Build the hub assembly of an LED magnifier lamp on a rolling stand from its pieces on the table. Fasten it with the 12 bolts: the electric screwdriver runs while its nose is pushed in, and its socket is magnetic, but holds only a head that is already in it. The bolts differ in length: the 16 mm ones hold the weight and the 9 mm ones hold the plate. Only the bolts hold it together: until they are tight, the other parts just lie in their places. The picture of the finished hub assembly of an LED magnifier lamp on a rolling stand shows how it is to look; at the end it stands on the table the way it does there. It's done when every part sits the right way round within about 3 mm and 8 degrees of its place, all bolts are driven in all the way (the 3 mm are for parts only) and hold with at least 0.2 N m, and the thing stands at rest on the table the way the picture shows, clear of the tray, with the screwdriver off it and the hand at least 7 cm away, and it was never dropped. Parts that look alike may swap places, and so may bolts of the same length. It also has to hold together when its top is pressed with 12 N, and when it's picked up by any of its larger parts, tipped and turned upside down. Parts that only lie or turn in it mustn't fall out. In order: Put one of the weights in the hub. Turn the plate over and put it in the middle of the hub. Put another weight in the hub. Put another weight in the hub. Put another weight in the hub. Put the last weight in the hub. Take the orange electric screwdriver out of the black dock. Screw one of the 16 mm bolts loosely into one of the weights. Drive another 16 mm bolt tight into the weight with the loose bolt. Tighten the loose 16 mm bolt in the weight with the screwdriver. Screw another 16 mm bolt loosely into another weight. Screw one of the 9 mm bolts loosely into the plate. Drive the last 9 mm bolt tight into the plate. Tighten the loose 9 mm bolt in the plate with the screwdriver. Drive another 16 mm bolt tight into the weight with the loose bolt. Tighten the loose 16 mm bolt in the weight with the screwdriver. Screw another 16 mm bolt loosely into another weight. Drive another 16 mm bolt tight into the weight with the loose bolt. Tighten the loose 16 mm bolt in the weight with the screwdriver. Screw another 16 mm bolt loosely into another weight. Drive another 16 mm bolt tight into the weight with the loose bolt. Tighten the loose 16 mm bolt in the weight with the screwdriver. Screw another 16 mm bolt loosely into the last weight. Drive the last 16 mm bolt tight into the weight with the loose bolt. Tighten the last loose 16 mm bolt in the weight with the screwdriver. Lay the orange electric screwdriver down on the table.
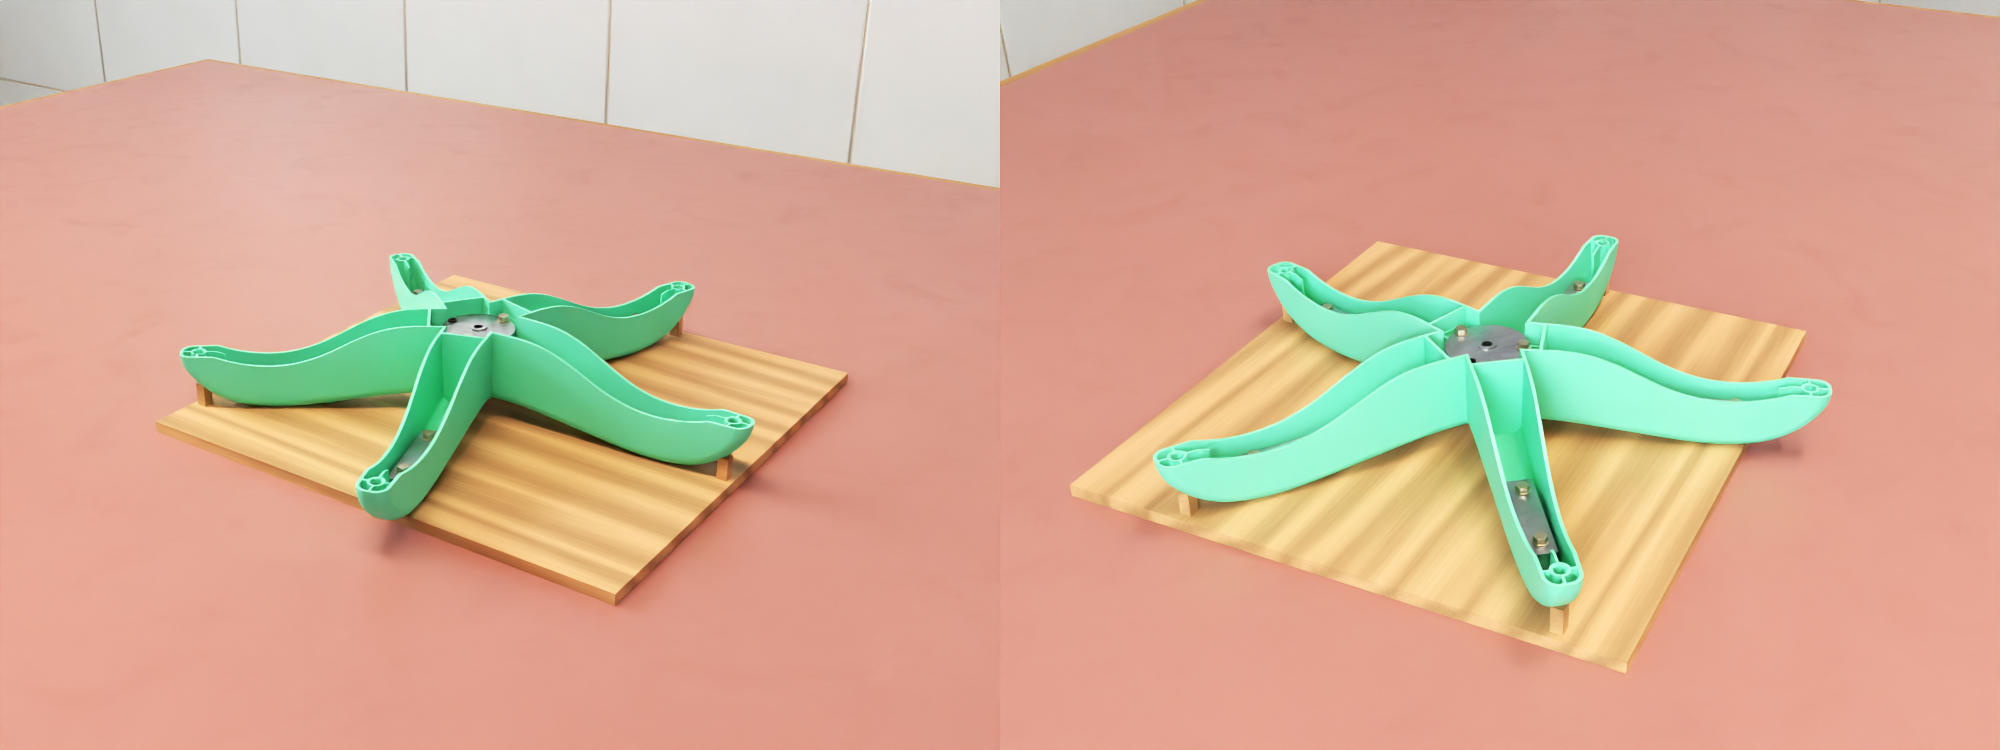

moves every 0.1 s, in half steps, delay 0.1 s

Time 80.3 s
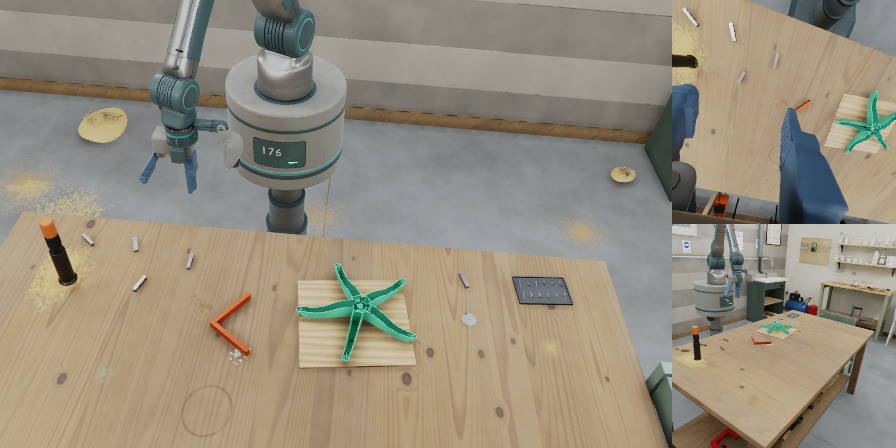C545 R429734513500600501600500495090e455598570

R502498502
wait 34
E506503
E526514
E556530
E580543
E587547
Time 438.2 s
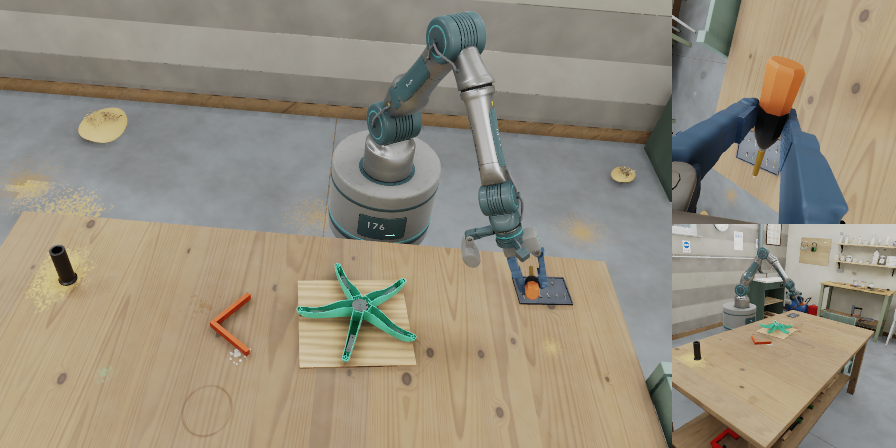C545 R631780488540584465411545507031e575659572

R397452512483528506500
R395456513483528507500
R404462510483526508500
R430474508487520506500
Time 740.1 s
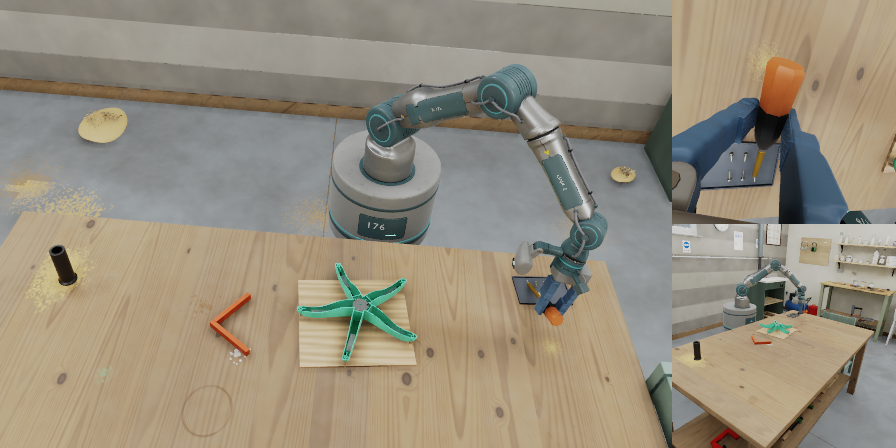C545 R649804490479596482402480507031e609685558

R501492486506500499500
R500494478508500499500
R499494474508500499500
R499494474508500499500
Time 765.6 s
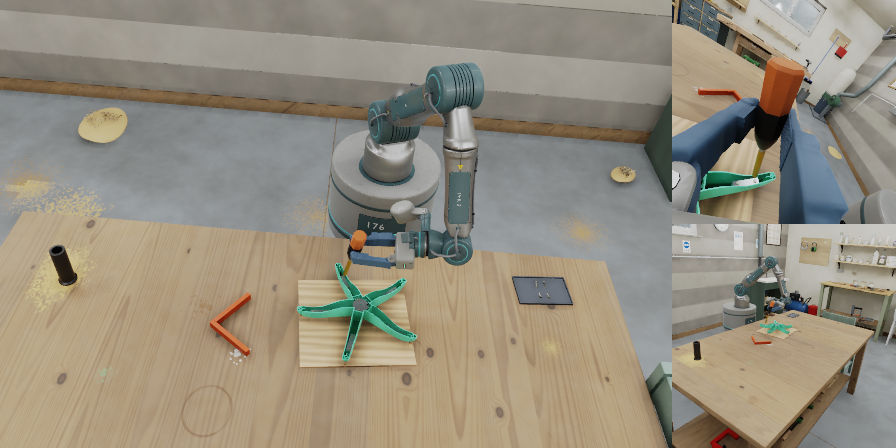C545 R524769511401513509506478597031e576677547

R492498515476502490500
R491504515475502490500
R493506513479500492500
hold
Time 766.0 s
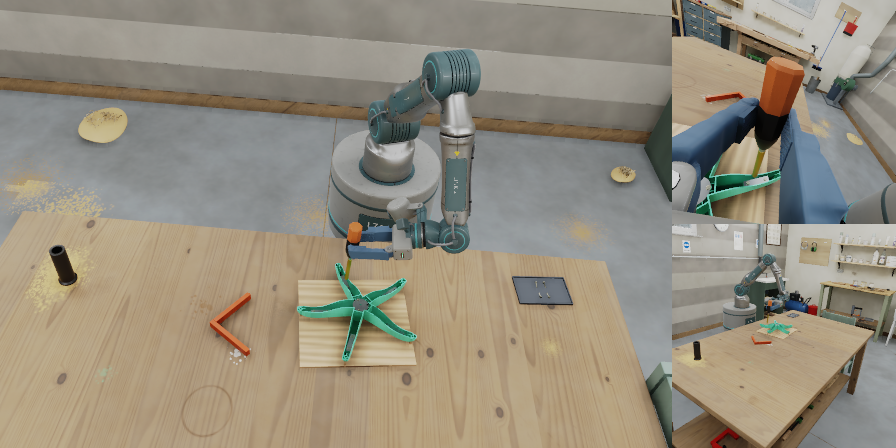C545 R523770513403521507506496600031e573672552

R498498504496500498500
hold
R498498502
hold
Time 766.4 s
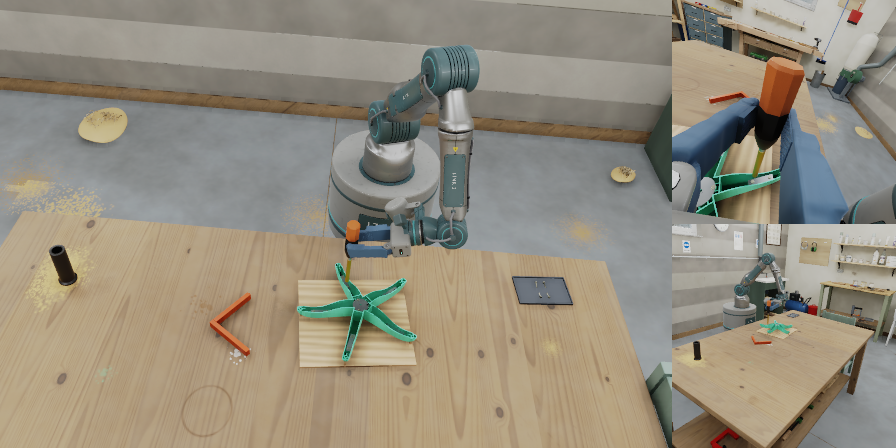C545 R522770514403524505505501600031e573671553

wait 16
R502498500
R506498500
R506500500
R504504502
R500508502
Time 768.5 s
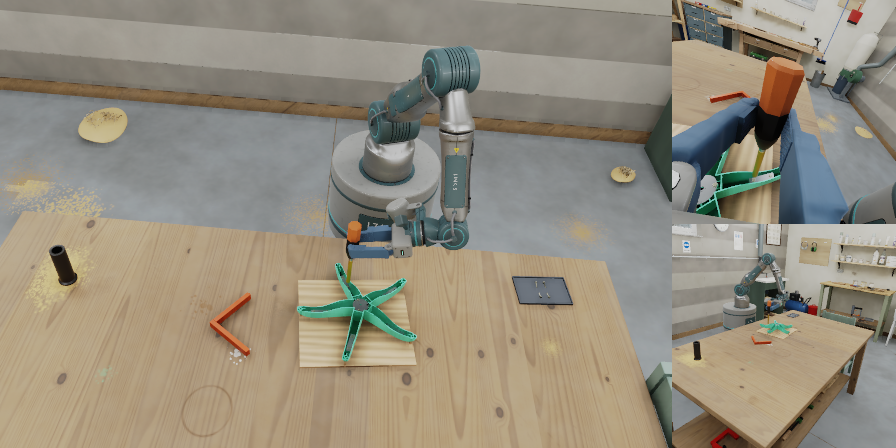C545 R523771514403524505505501600031e573671553

R500510502
R498510502
R500508502
R500506502
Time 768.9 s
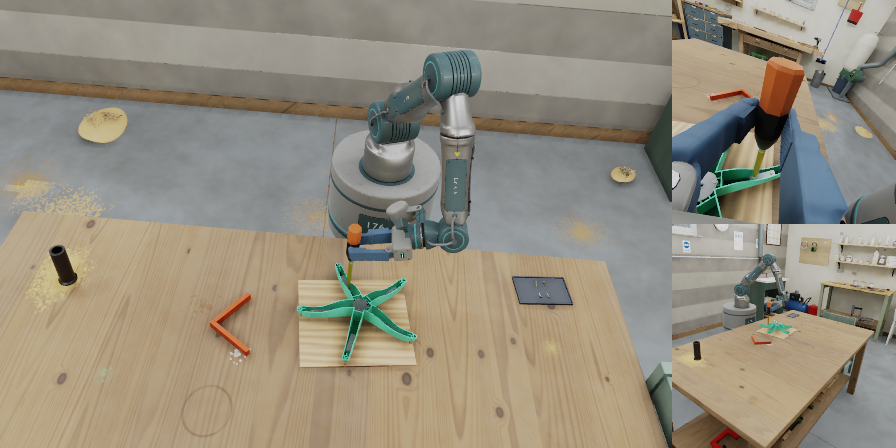C545 R523773514403524505505500600031e574673551

R500504502
R498504502
R498502502
R498502502
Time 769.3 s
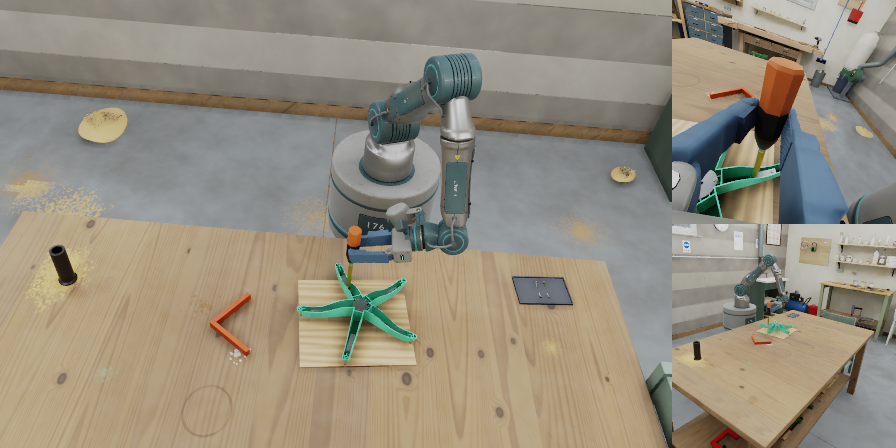C545 R523775514403524505505501600031e575674550

R500500500
R500500500
hold
R498502502
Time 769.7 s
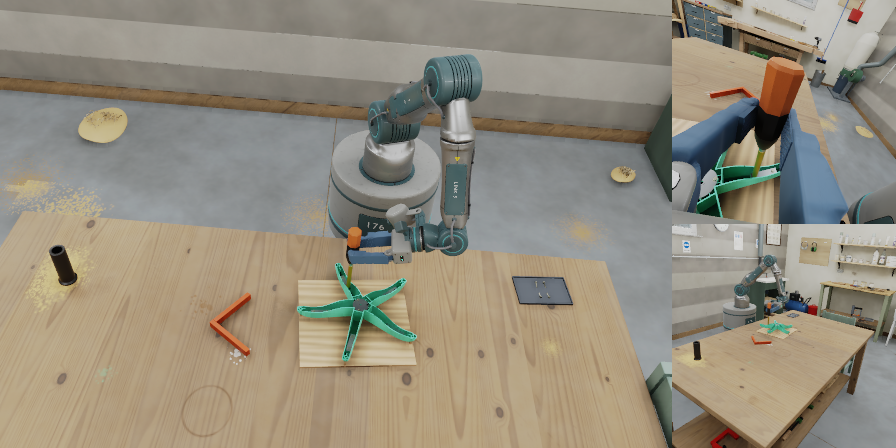C545 R523775514403524505505500600031e575674549

hold
R498502502
R498502502
hold
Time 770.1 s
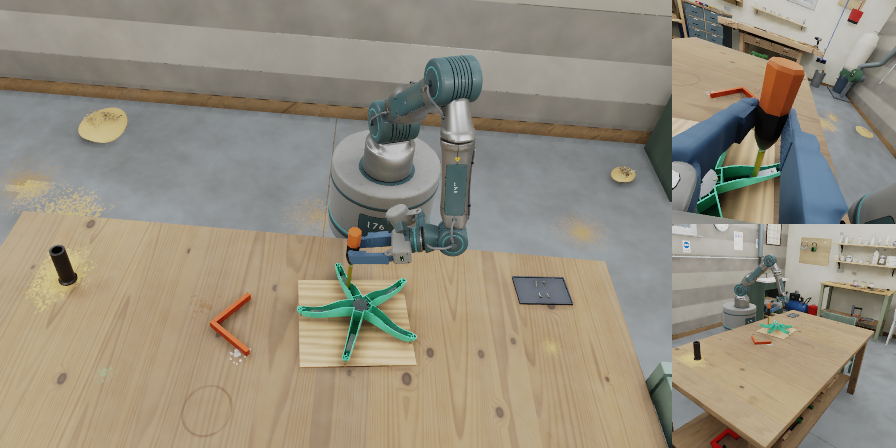C545 R523776514403523505505501600031e575674549

R498504502
hold
R498504500
hold
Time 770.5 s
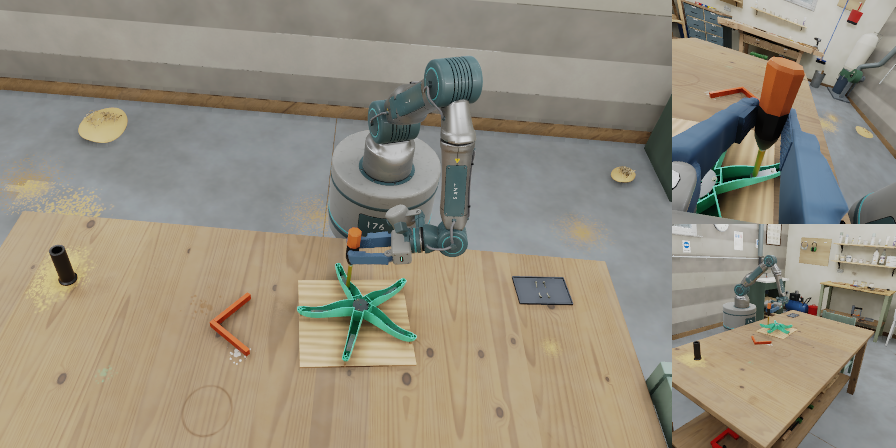C545 R523776514403523505505500600031e575675548

hold
R500502502
hold
hold
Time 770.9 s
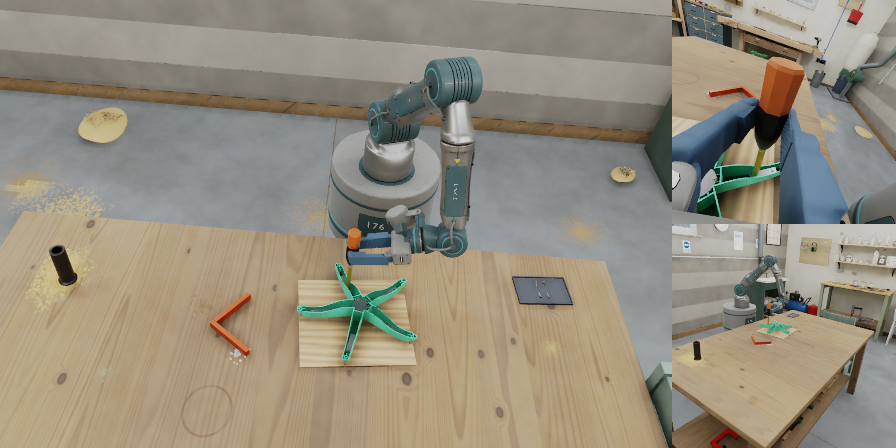C545 R523776514403523505505500600031e575675548

hold
hold
R500502502
hold
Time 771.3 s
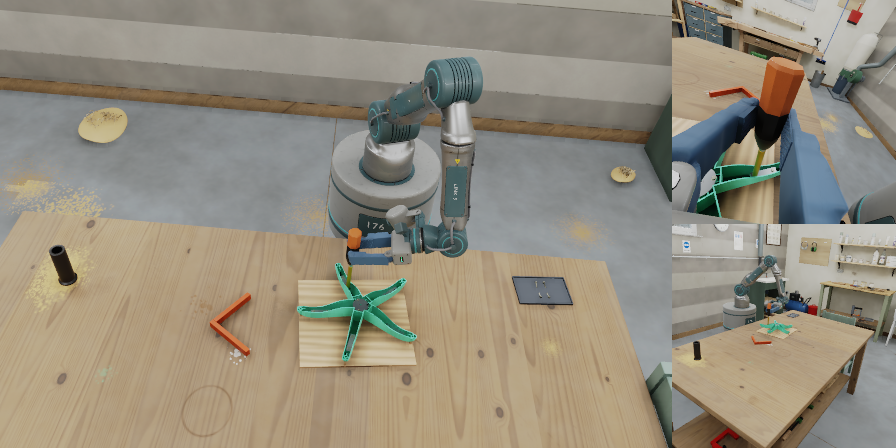C545 R523777514403523505505500600031e575675548

hold
hold
hold
R498502502
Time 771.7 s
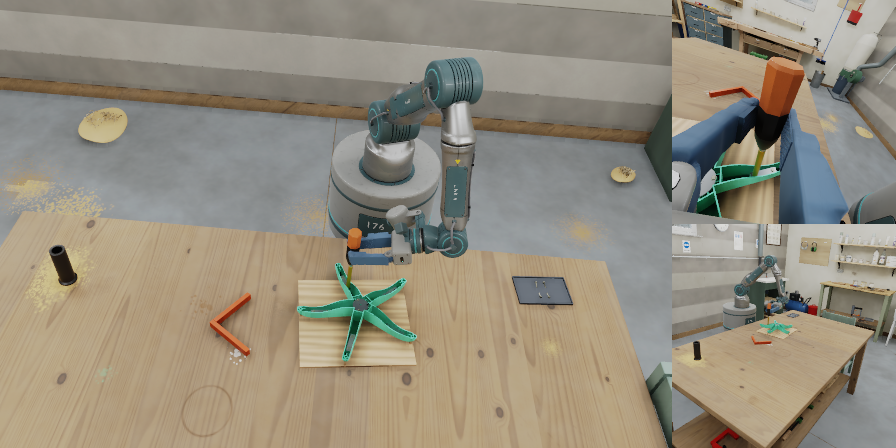C545 R524777514403523505505500600031e575675548

hold
hold
R498502500
hold
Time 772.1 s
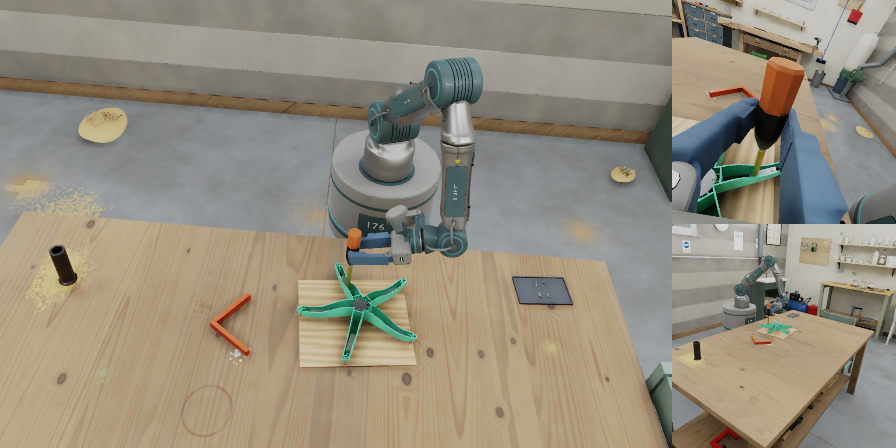C545 R523777514403523505505501600031e575675548

hold
R500502502
hold
hold
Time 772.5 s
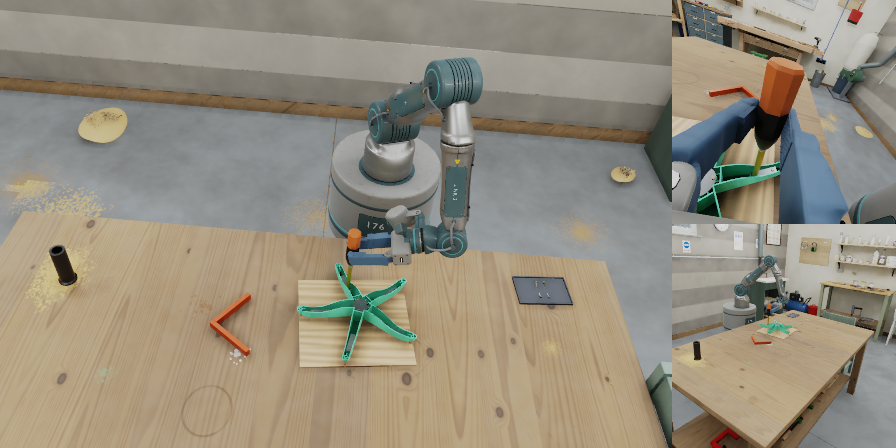C545 R523777514403523505505500600031e575675548

hold
hold
hold
R500504502
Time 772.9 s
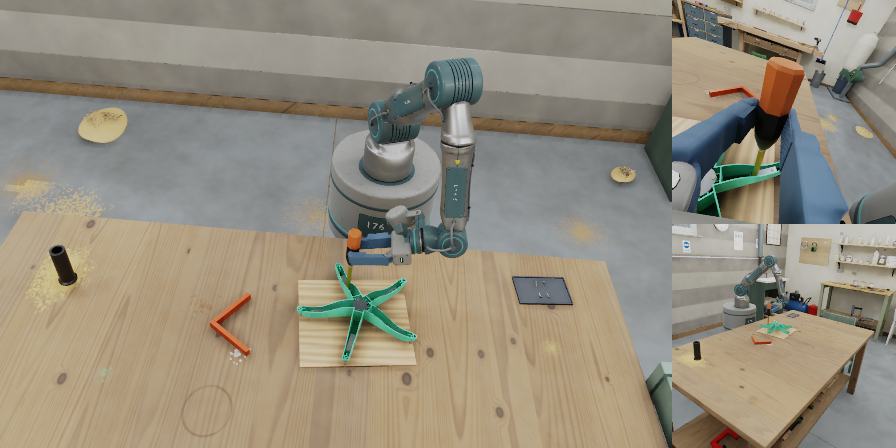C545 R523777514403523505505500600031e575676548

hold
R500502500
hold
hold
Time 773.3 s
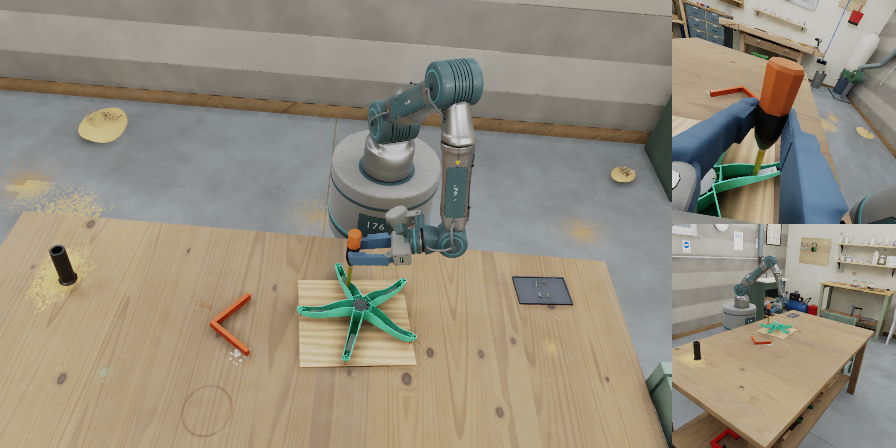C545 R524777514403523505505500600031e575676548

hold
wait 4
R498500502
R498498502
R500496496504500500500
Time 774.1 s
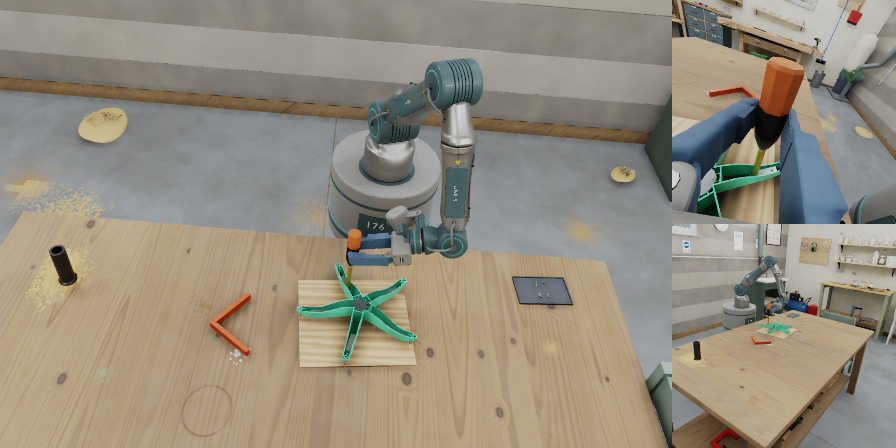C545 R523777514403523505505500600031e575676548

R505496486514500503500
R511498476522500507500
R512500470528498510500
R514500469529498510500
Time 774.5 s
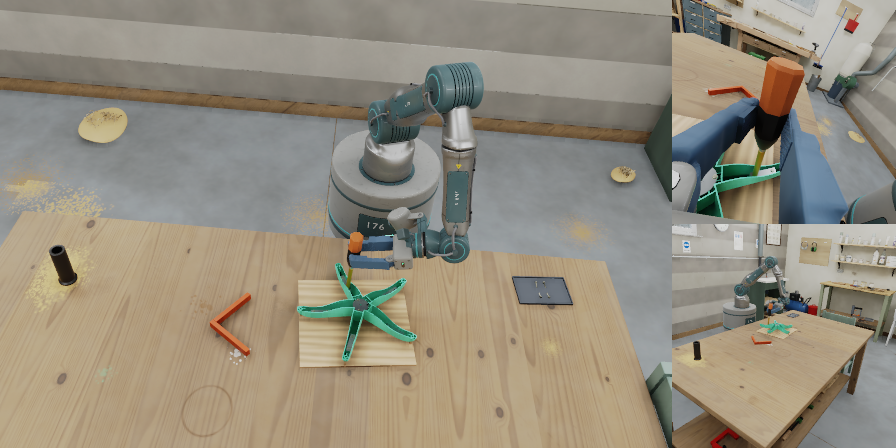C545 R525776511402519508506492599031e576678545

R513502470529498511500
R511504474527498509500
R508502477523500506500
R504500486516500503500
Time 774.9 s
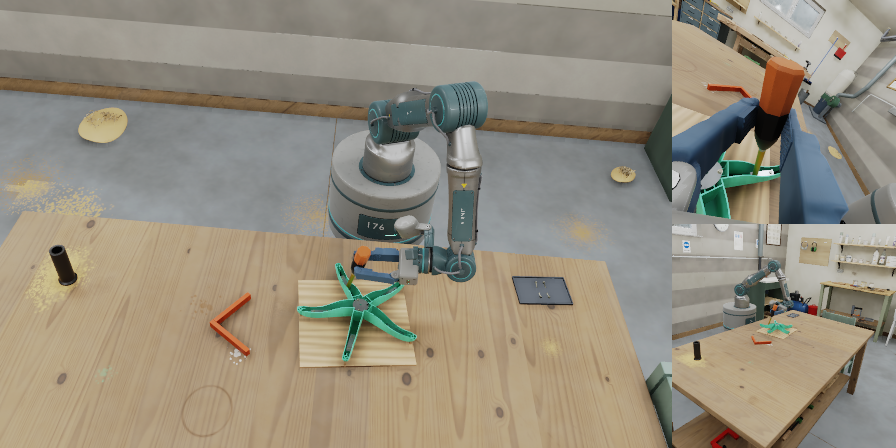C545 R528777504401509510507473596031e579686539

R500496496
R499488502
R499480502
R499474497
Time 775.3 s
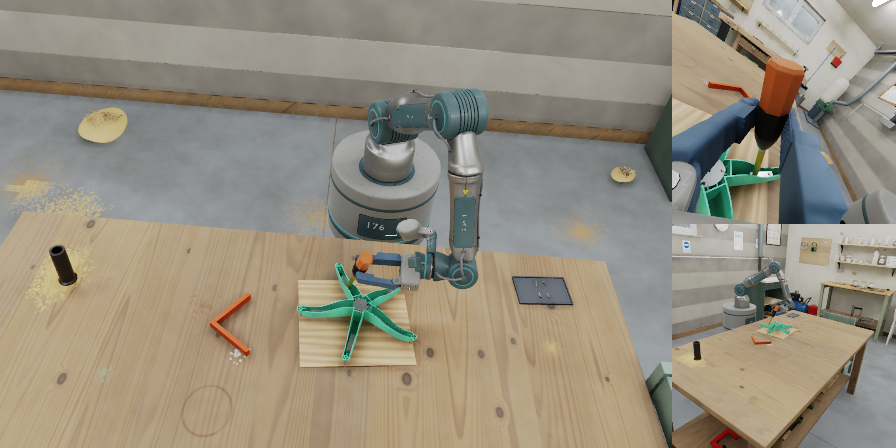C545 R528776502401507510508467594031e579688538

R500470496
R499476497499500502500
hold
hold
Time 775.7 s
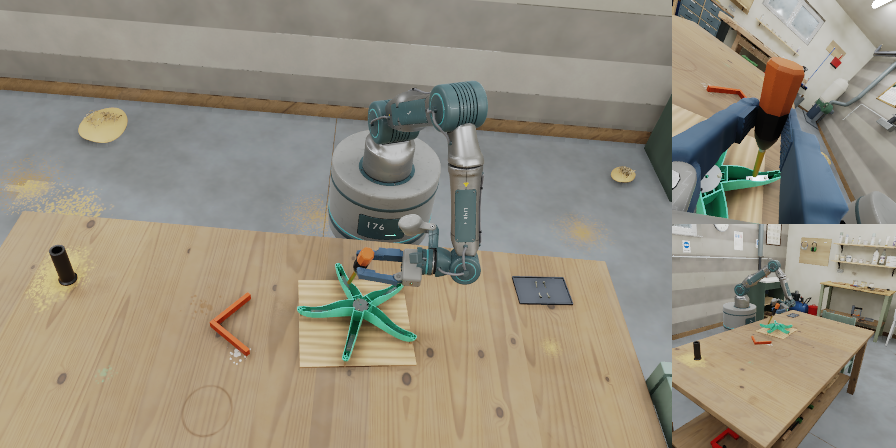C545 R529772501401507511508466594031e578685540

R499496502
R499496502
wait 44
R501494503
R511484502498496499500
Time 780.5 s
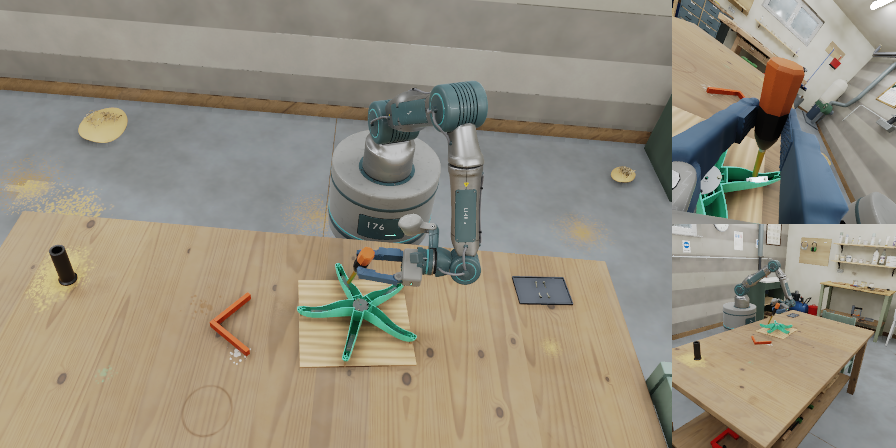C545 R529771501401507511508466594031e578685540

R524472503498494499500
R543466506498488499500
R558466509497484501500
R577468511496480499500
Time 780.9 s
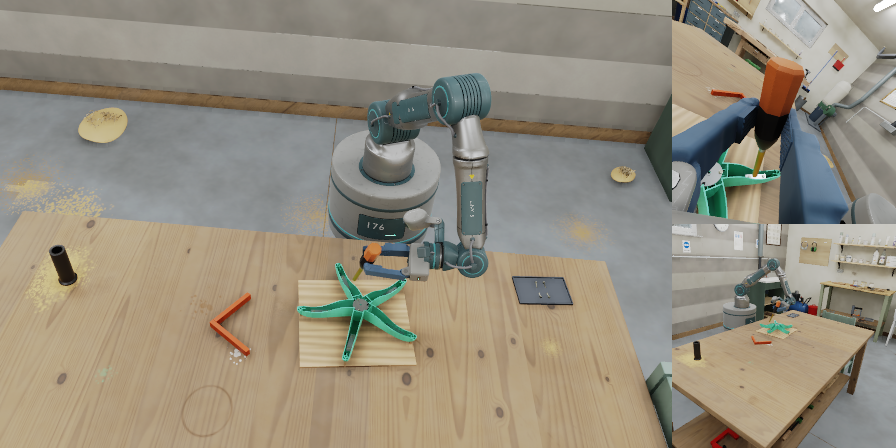C545 R534767501400507506503467594031e581681544

R588470511496478499500
R594476511497478498500
R595478510495476496500
R596480511495476496500
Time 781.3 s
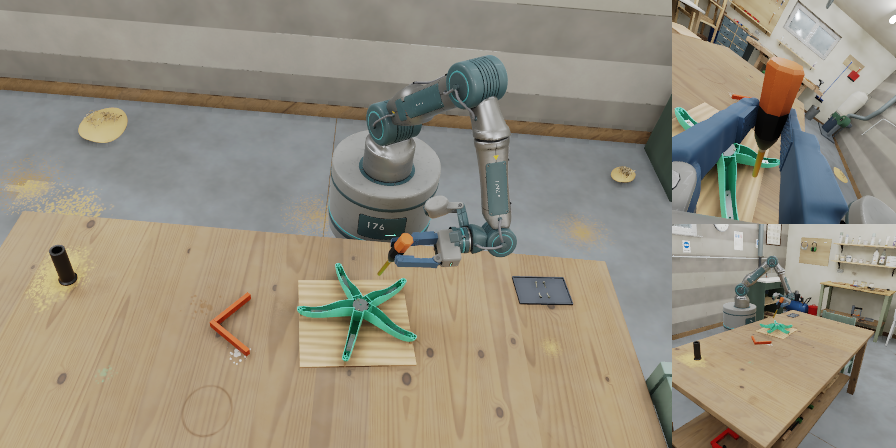C545 R549762503401508492490469595031e590676554

R597482515494476497500
R597486514493478496500
R596488511494478494500
R599490510494480494500
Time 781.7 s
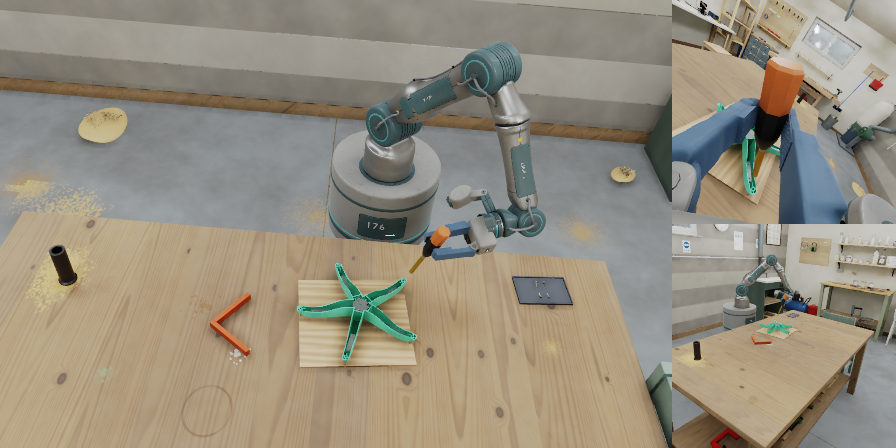C545 R572759505404510473471474592031e599674564

R600492510493480493500
R601496510493480493500
R600498509493480493500
R600504510493482493500
